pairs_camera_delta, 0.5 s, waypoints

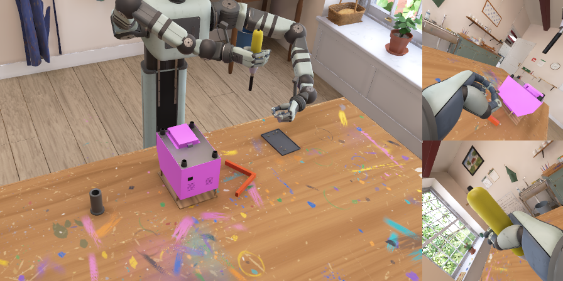R 186 -290 1547, 94 -20 29, 35 60 -72, 0, tips 12 46 97, 18 40 104, 4 34 101, -10 36 100. L 224 -98 1758, -98 17 -9, -18 -61 77, 0, tips 15 -35 89, 16 -45 91, 6 -38 53, -8 -36 47. Base. Camera 1218, 7 -77 -63

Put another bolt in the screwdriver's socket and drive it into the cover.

R: position x=+0 y=-1 z=+0 rotation rx=-0.2 ry=+0.0 rz=+0.1 grip=+1 thumb thumb_x=+1 thumb_y=+16 thumb_z=-9 index index_x=-2 index_y=-17 index_z=-9 middle middle_x=+1 middle_y=-3 middle_z=-2 ring ring_x=+0 ring_y=-1 ring_z=-1 | L: position x=-15 y=+6 z=-28 rotation rx=-1.1 ry=-12.7 rz=-0.1 thumb thumb_x=+1 thumb_y=-4 thumb_z=-2 index index_x=+1 index_y=+5 index_z=-3 middle middle_x=+0 middle_y=+0 middle_z=+0 ring ring_x=+0 ring_y=+1 ring_z=+0 | base forward=+0 left=+0 turn_left=+0.0
